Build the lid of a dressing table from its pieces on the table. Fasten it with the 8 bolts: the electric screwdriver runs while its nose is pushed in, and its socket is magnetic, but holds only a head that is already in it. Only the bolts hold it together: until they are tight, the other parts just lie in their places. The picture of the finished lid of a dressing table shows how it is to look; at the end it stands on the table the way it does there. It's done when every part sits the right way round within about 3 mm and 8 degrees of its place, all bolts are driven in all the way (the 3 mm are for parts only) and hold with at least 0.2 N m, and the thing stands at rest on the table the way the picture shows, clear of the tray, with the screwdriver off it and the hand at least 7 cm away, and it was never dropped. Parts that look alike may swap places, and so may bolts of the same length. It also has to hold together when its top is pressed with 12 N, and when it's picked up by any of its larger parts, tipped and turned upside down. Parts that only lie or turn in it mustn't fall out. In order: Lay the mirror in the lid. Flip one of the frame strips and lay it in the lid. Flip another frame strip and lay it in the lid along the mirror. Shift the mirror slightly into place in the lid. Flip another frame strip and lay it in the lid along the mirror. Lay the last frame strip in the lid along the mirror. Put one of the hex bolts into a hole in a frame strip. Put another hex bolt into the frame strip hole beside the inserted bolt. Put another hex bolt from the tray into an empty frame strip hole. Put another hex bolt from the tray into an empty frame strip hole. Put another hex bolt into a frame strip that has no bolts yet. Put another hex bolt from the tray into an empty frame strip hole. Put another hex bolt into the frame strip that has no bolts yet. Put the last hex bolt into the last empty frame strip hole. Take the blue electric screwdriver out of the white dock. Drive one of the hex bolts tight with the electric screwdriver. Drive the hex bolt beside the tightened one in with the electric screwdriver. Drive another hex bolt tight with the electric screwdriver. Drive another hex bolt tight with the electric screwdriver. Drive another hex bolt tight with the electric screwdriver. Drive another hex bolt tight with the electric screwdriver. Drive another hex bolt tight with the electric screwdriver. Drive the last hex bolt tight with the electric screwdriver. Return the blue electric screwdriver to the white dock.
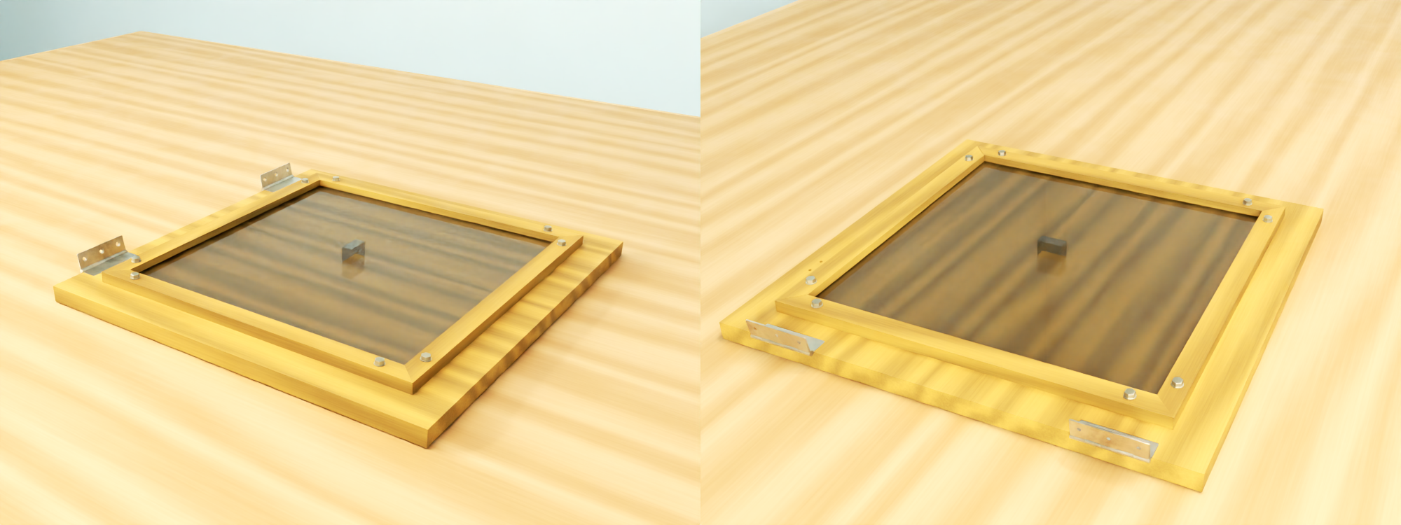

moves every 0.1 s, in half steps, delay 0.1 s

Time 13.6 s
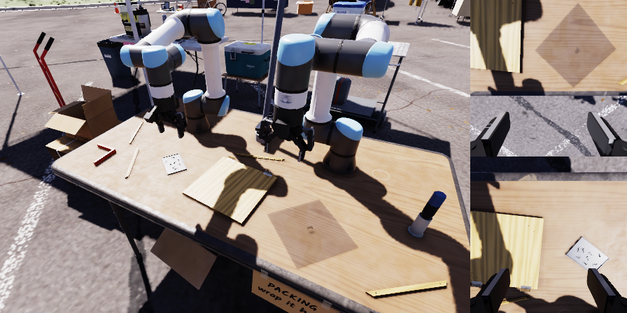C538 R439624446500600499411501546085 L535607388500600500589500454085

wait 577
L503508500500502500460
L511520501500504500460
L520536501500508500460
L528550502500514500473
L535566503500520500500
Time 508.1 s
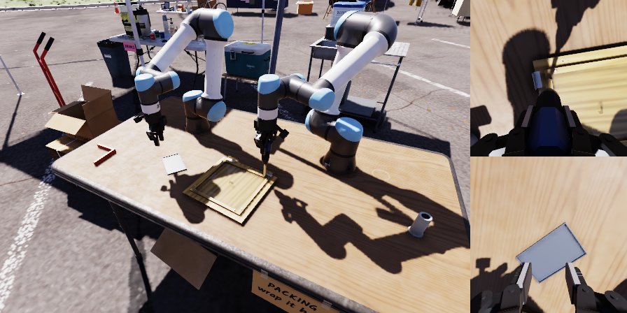C538 R408661492500600500520500598041 L531653460501600500432501427033

hold
L500508500
hold
hold
hold
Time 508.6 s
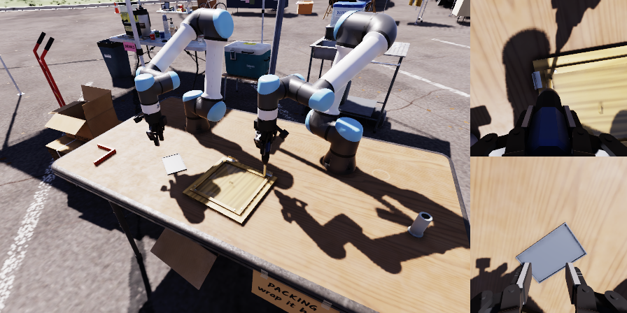C538 R408661492500600500520500598041 L531654460501600500432501427033

hold
L501508501
hold
hold
hold
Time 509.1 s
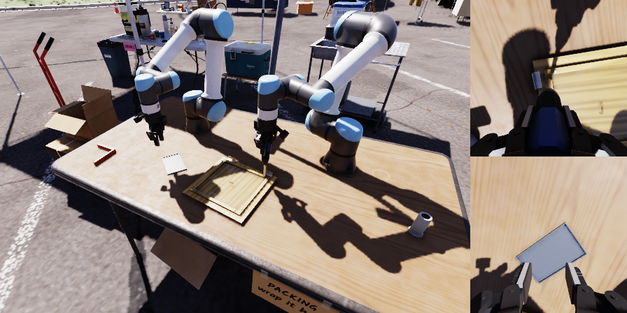C538 R408661492500600500520500598041 L531654460501600500432501427033

L500508500
hold
hold
hold
hold
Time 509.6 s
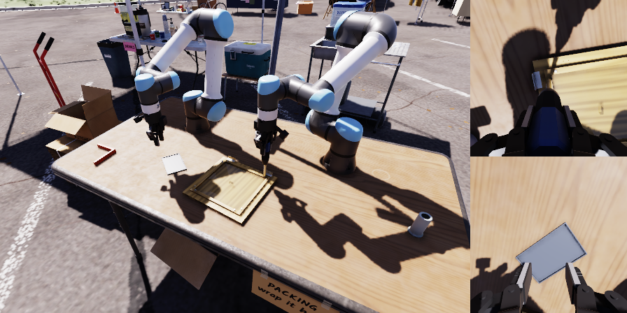C538 R408661492500600500520500598041 L531654460501600500432501427033

L501508501
hold
hold
hold
L500508500
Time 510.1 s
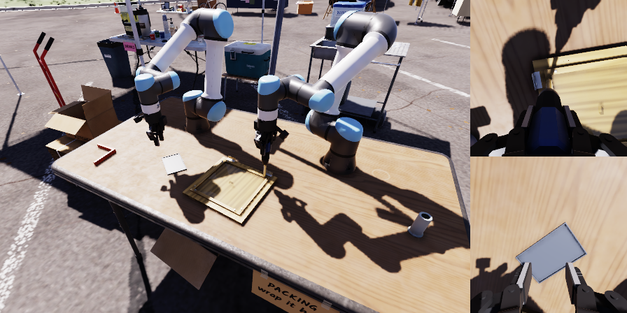C538 R408661492500600500520500598041 L531654460501600500432501427033

hold
hold
hold
hold
hold
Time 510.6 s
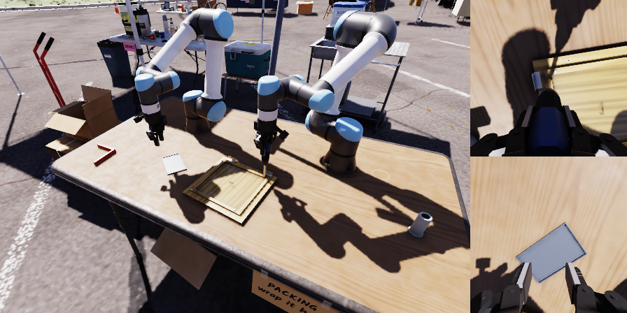C538 R408661492500600500520500598041 L531654460501600500432501427033

L500508500
hold
hold
hold
hold
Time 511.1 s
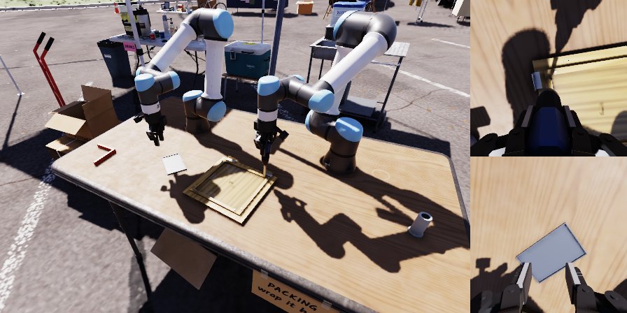C538 R408661492500600500520500598041 L531655460501600500432501427033

L501508501
hold
hold
hold
hold
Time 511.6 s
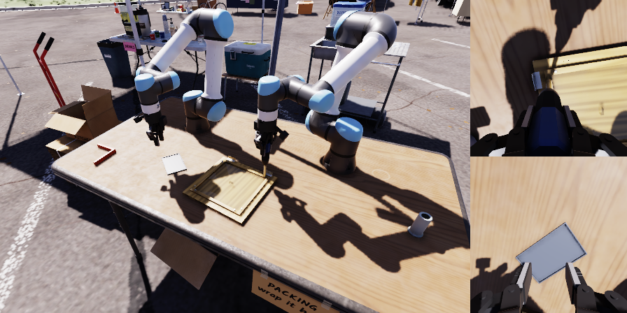C538 R408661492500600500520500598041 L531655460501600500432501427033

hold
hold
hold
hold
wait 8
L500498500
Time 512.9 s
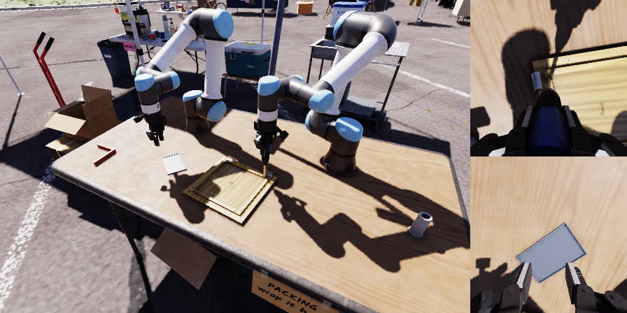C538 R408661492500600500520500598041 L531655460501600500432501427033

L500484500
L496468504
L485450511
L465454524
L440476541
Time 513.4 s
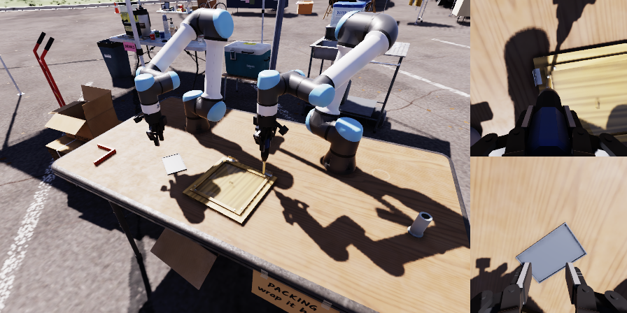C538 R408661492500600500520500598041 L529648461501600500432500427033

L423494552
L418500555
L416500556
L416500556
L416498556
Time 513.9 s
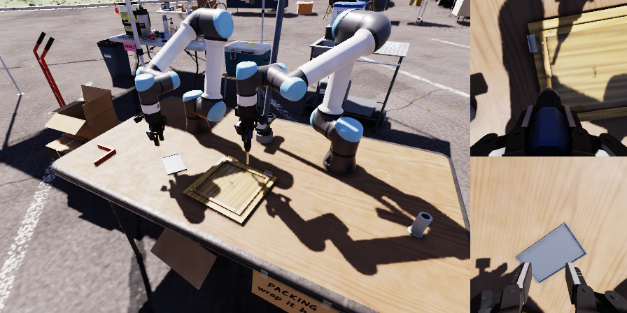C538 R409660492500600500520500598041 L510645474502600499432501427033

L418498555
L429500547
L450504534
L469508522
L485512511
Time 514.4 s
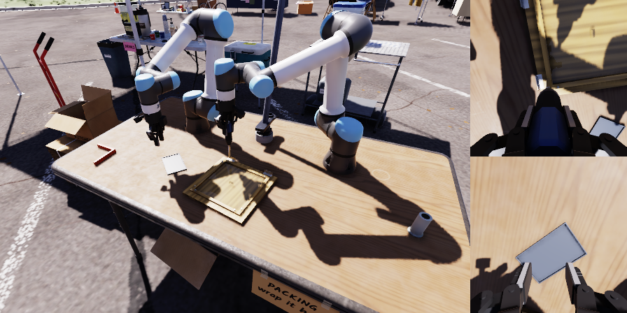C538 R409660492500600500520500598041 L490646488501600499432501427033

L493510504
L497506500
L500502500
hold
hold
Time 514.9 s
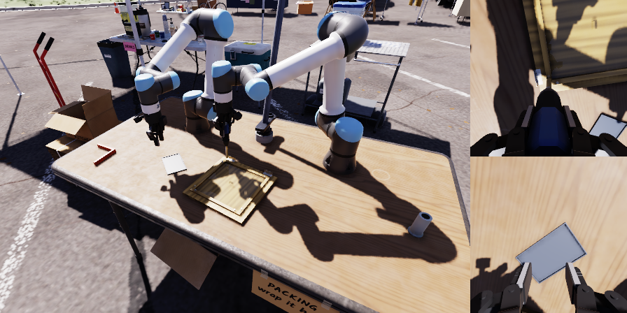C538 R408661492500600500520500598041 L488649489501600500432501427033

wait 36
L503502497
L504508496
L503510495
L503510495
L503508497
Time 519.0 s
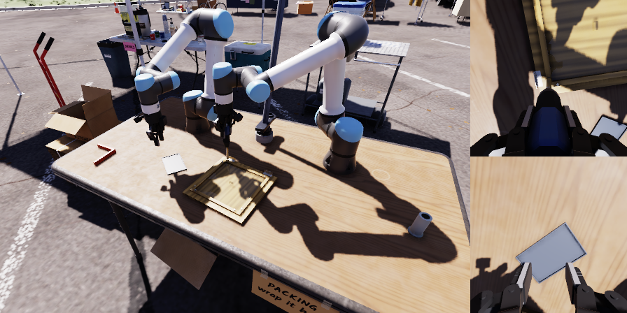C538 R408661492500600500520500598041 L488650488501600500432501427033

L500508500
L500508500
L500510500
L500510500
L500508500
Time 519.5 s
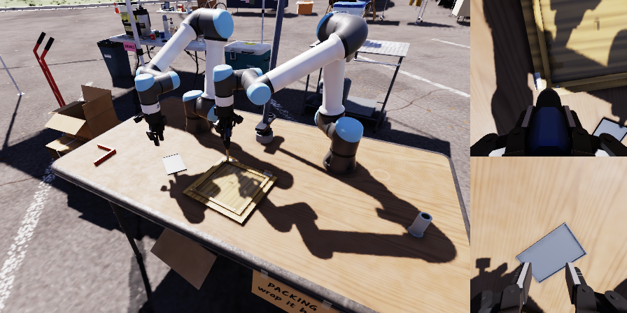C538 R408660492500600500520500598041 L489652488501600500432501427033

hold
L500506500
L500508500
hold
hold
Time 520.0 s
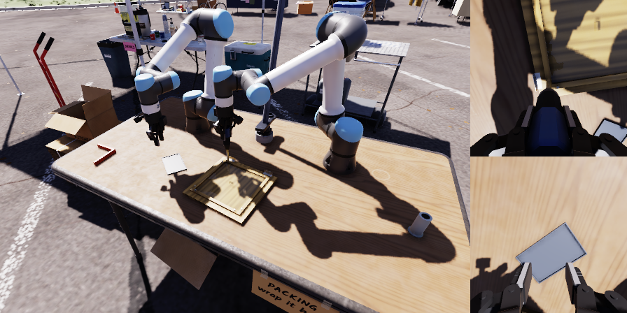C538 R408661492500600500520500598041 L489653488501600500432501427033

hold
L500508500
hold
hold
L500508500
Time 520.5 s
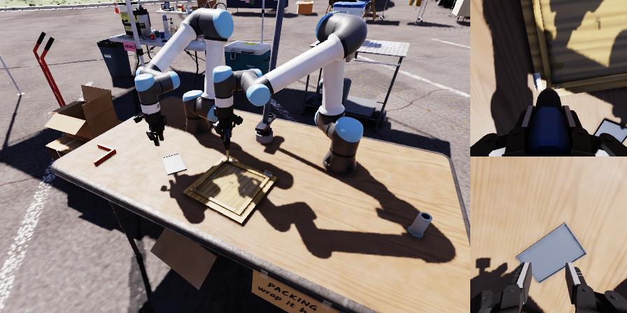C538 R408661492500600500520500598041 L489653488501600500432501427033

hold
hold
hold
L500508500
hold
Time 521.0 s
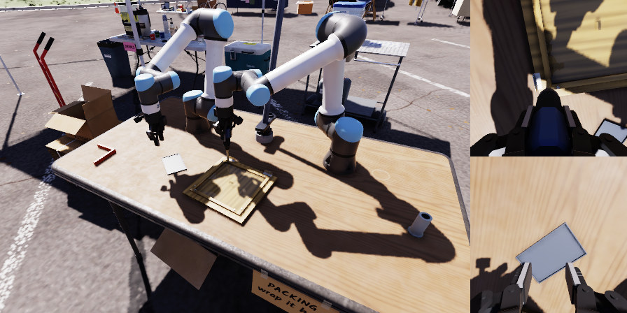C538 R408661492500600500520500598041 L489653488501600500432501427033

hold
hold
L500508500
hold
hold
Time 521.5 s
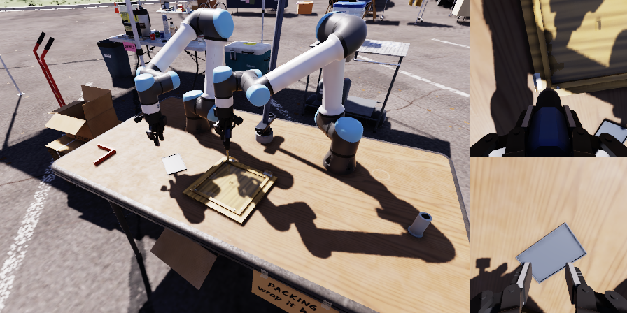C538 R408661492500600500520500598041 L489654488501600500432501427033

L500508500
hold
hold
hold
L500508500
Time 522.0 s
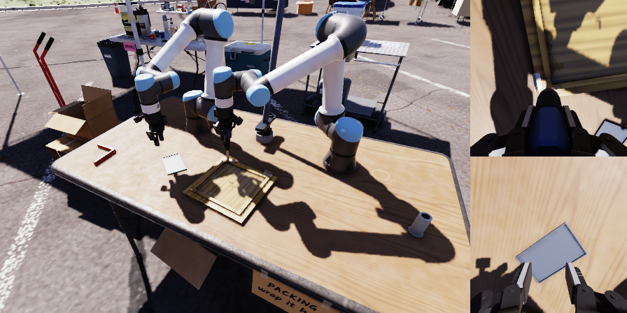C538 R408661492500600500520500598041 L489654488501600500432501427033

hold
L500508500
hold
L500508500
hold
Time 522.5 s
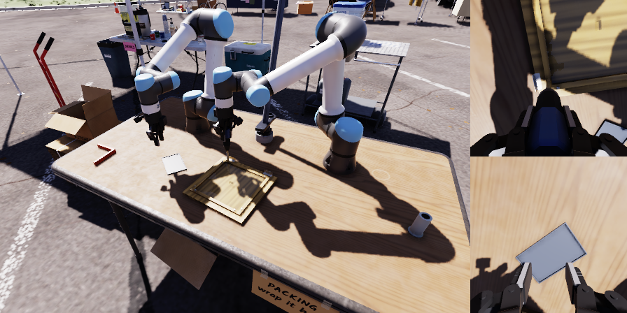C538 R408661492500600500520500598041 L489654488501600500432501427033

L500508500
hold
hold
L500510500
hold
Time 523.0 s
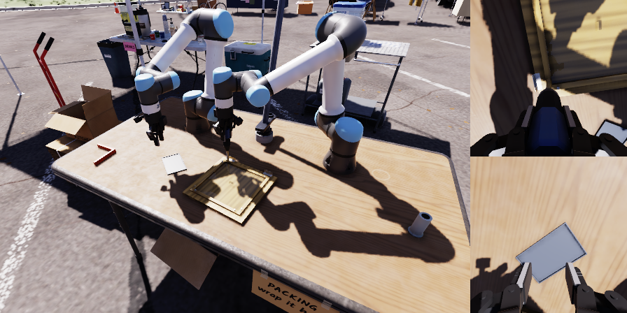C538 R408661492500600500520500598041 L489654488501600500432501427033

hold
hold
hold
hold
hold
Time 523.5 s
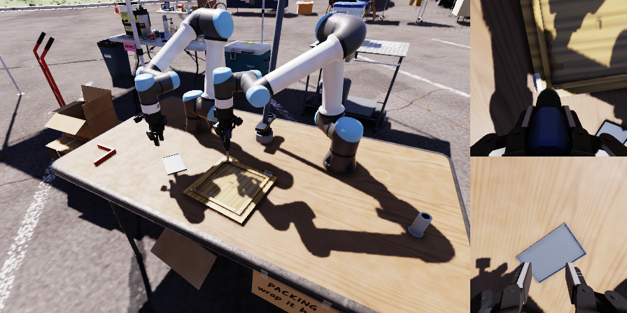C538 R408661492500600500520500598041 L489654488501600500432501427033

L500508500
hold
L500508500499500501500
hold
hold
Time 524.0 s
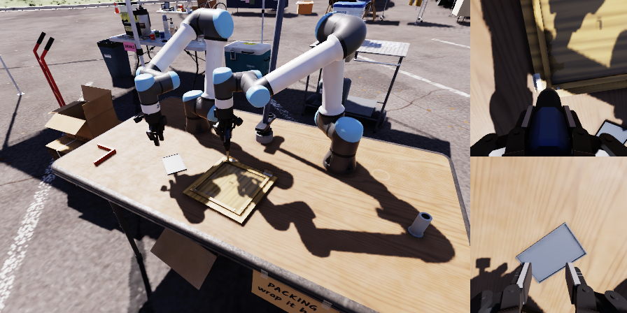C538 R408661492500600500520500598041 L489655488501600500432501427033

L501510499
hold
L500508500
L500508500
hold
hold
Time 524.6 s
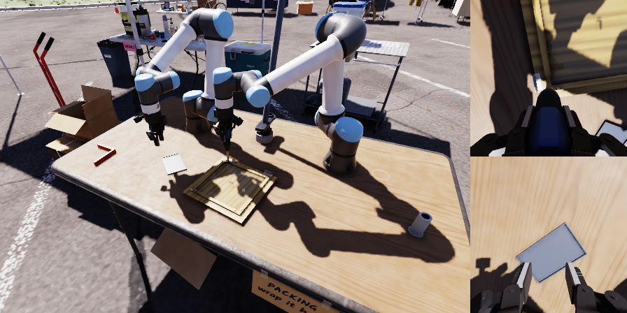C538 R408661492500600500520500598041 L489655488501600500432501427033

hold
hold
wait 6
L500504500
L500494500
L494482500
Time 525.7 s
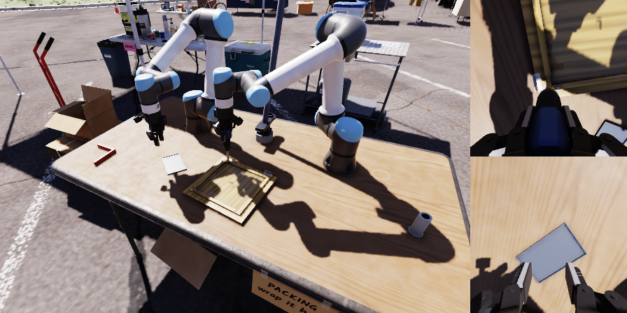C538 R408661492500600500520500598041 L489654488501600500432501427033

L482468500
L470462500
L470478500
L476496497
L483500499
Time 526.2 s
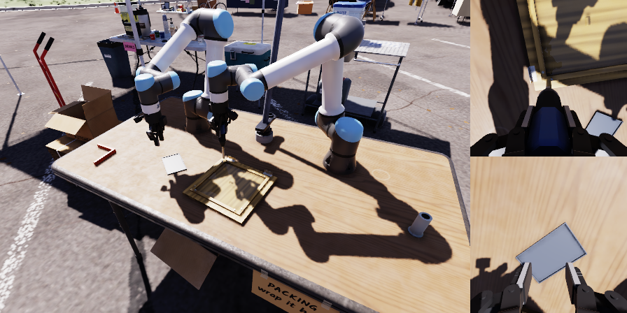C538 R409661492500600500520500598041 L483648488501600499432500427033

L489500499
L494500500
hold
hold
hold
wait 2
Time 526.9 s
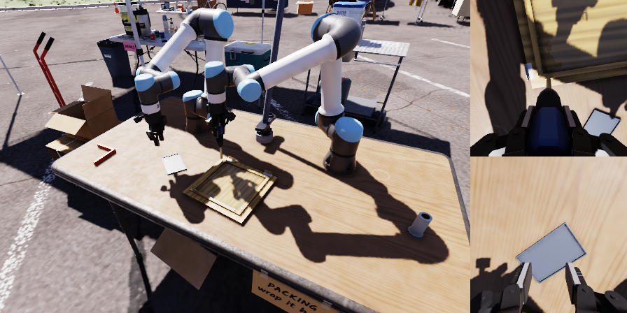C538 R408661492500600500520500598041 L481649488501600499432500427033

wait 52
L500500500
L503504497
L504508496
L504508496
L504508496
L503510497
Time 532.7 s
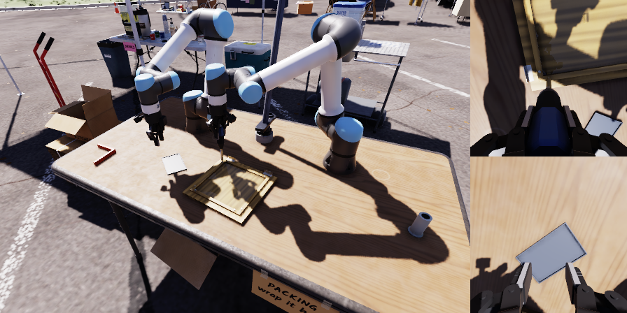C538 R408661492500600500520500598041 L482651487501600500432500427033

L500510500
L500510500
L501512499
hold
hold
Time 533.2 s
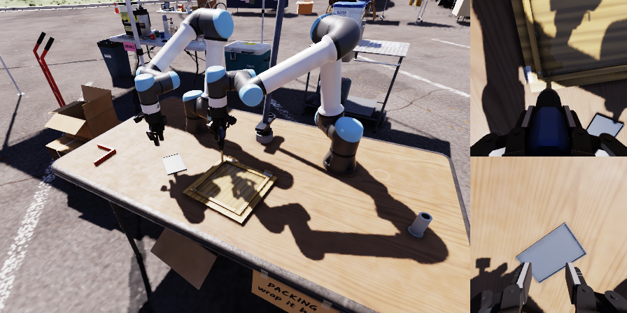C538 R408661492500600500520500598041 L482653487501600500432500427033

L500506500
L500508500
hold
hold
L500508500
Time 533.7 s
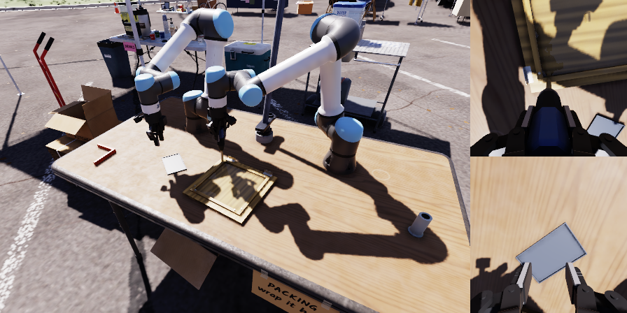C538 R408661492500600500520500598041 L482653487501600500432501427033

hold
L500508500
hold
L501508499
hold
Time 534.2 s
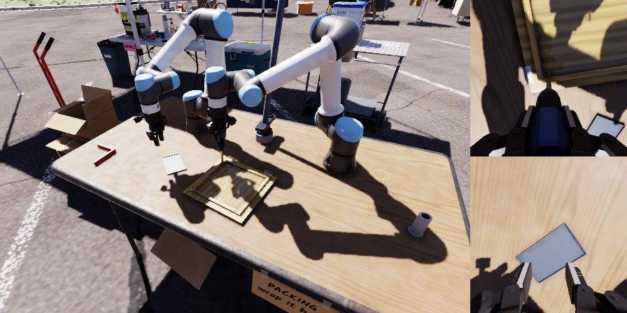C538 R408661492500600500520500598041 L482653487501600500432501427033

L500508500
L500508500
hold
L500510500
hold
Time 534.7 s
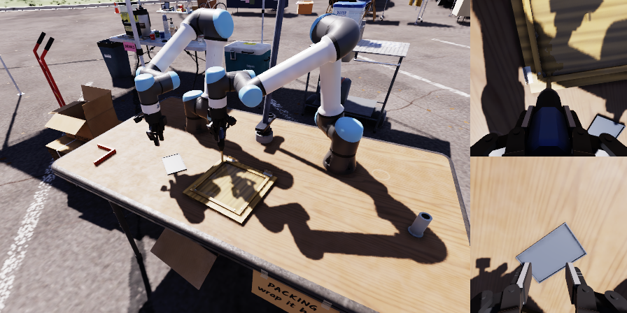C538 R408661492500600500520500598041 L482653487501600500432501427033

hold
hold
hold
hold
hold
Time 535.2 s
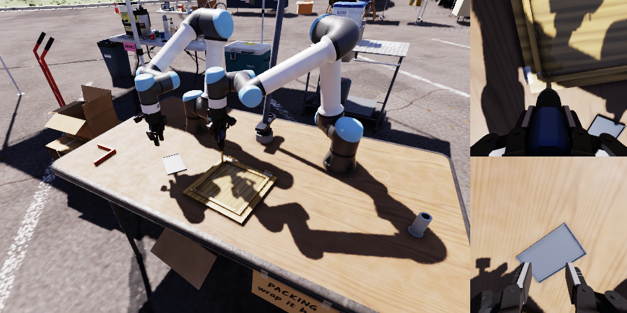C538 R408661492500600500520500598041 L482654487501600500432501427033

L501510499
hold
hold
L500508500
hold
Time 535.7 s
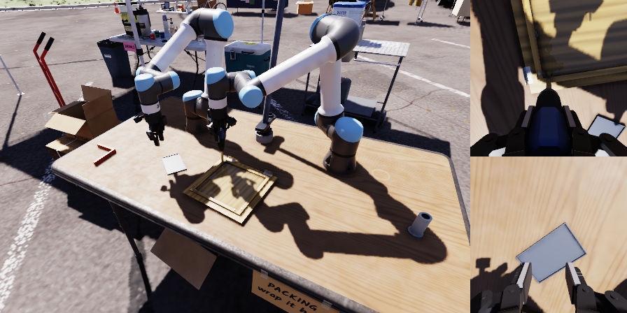C538 R408661492500600500520500598041 L482654487501600500432501427033

hold
hold
L500510500
hold
hold
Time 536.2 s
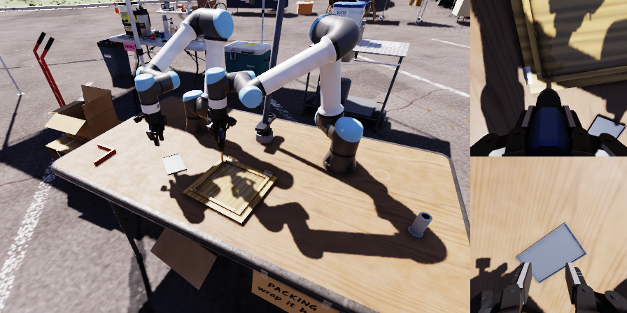C538 R408661492500600500520500598041 L482654487501600500432501426033

hold
hold
hold
hold
L500510500
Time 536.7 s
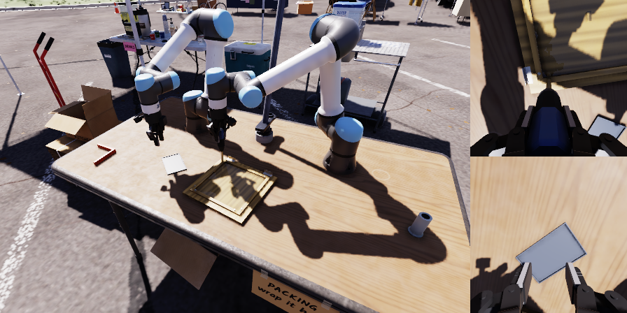C538 R408661492500600500520500598041 L482654487501600500432501427033

hold
hold
hold
hold
hold
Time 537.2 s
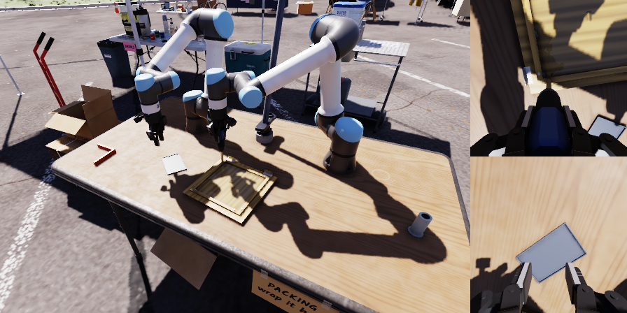C538 R408661492500600500520500598041 L482655487501600500432501426033

hold
L500510500
hold
hold
L500508500
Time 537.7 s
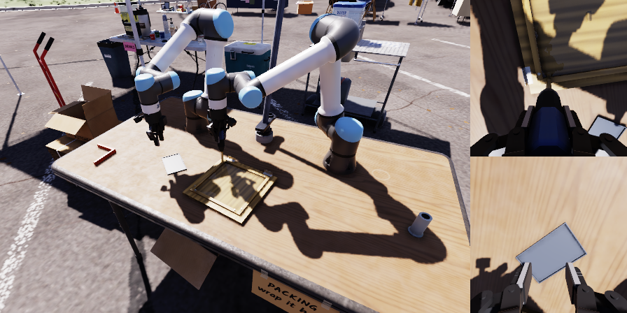C538 R408660492500600500520500598041 L482655487501600500432501426033

hold
hold
L500510500
hold
hold
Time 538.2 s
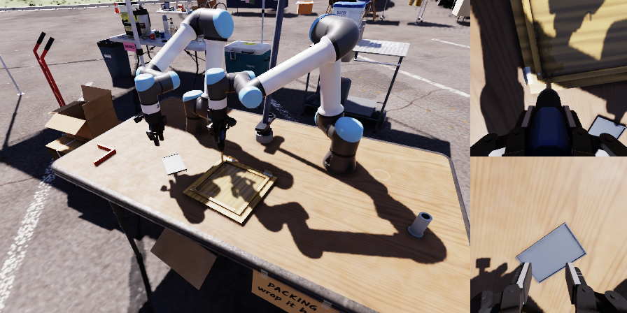C538 R408660492500600500520500598041 L482655487501600500432501426033

hold
hold
hold
hold
hold
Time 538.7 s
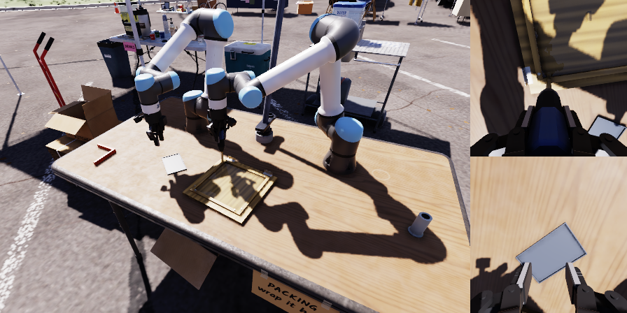C538 R408660492500600500520500598041 L482655487501600500432501426033

hold
hold
hold
hold
hold
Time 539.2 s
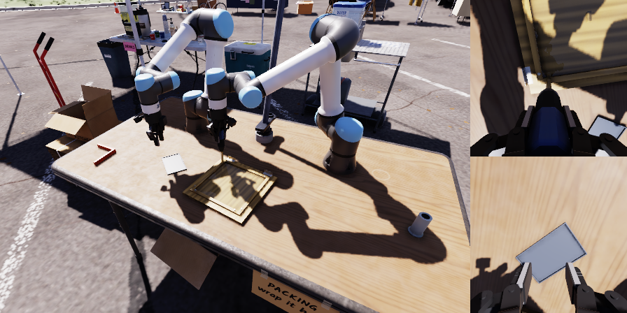C538 R408660492500600500520500598041 L482655487501600500432501426033

hold
hold
hold
hold
hold
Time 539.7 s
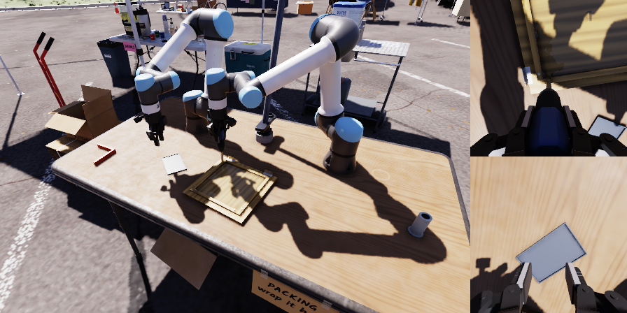C538 R408660492500600500520500598041 L482655487501600500432501426033

hold
hold
hold
hold
hold
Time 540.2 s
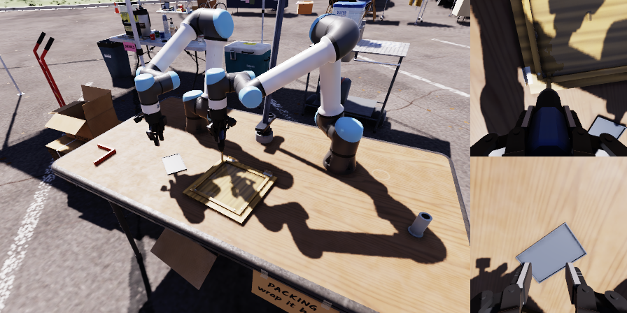C538 R408660492500600500520500598041 L482655487501600500432501426033

hold
hold
hold
hold
hold
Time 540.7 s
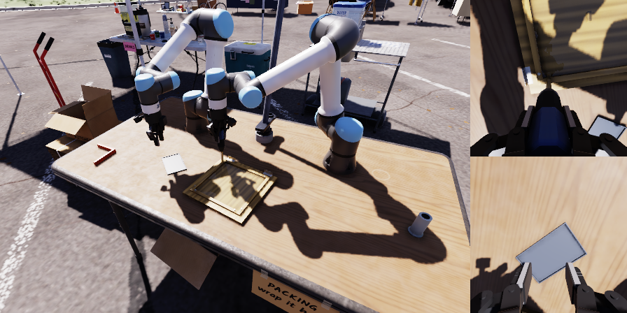C538 R408660492500600500520500598041 L482655487501600500432501426033

hold
hold
hold
hold
hold
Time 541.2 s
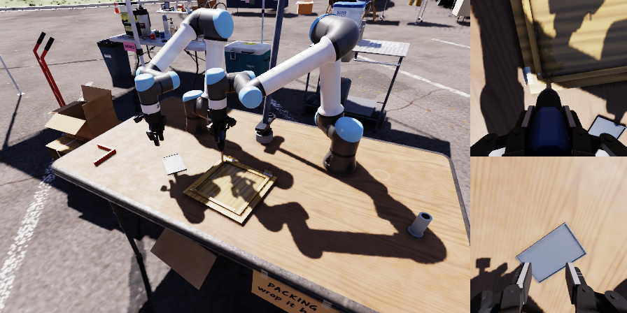C538 R408660492500600500520500598041 L482655487501600500432501426033

hold
hold
hold
hold
hold
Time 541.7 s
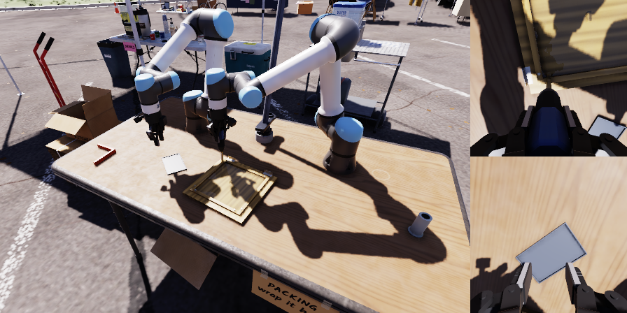C538 R408660492500600500520500598041 L482655487501600500432501426033

hold
hold
hold
hold
hold
